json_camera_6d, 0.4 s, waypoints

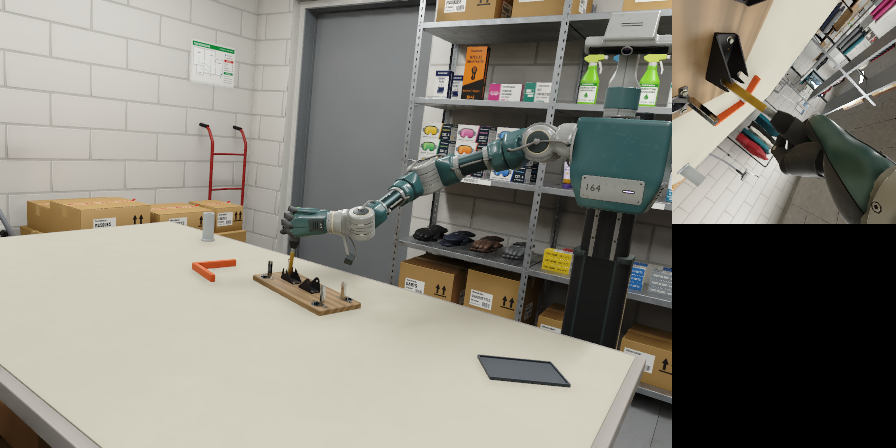R -141 -5 1414, -67 -19 72, -74 18 -65, 0, tips 35 65 102, 20 39 66, 6 38 66, -10 35 60, -23 34 57. Base. Camera 420, 9 -98 -18
{"arm": {"position": [-0.141, -0.005, 1.414], "rotation": [0.009, 0.966, 0.260, -0.742, 0.180, -0.645], "gripper": 0.000, "thumb": [0.035, 0.065, 0.102], "index": [0.020, 0.039, 0.066], "middle": [0.006, 0.038, 0.066], "ring": [-0.010, 0.035, 0.060], "little": [-0.023, 0.034, 0.057]}, "base": [0.000, 0.000, 0.000]}

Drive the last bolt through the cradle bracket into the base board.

{"arm": {"position": [-0.144, -0.004, 1.418], "rotation": [0.026, 0.975, 0.223, -0.739, 0.169, -0.653], "gripper": 0.000, "thumb": [0.034, 0.065, 0.102], "index": [0.020, 0.047, 0.057], "middle": [0.005, 0.045, 0.059], "ring": [-0.011, 0.044, 0.056], "little": [-0.023, 0.040, 0.050]}, "base": [0.000, 0.000, 0.000]}
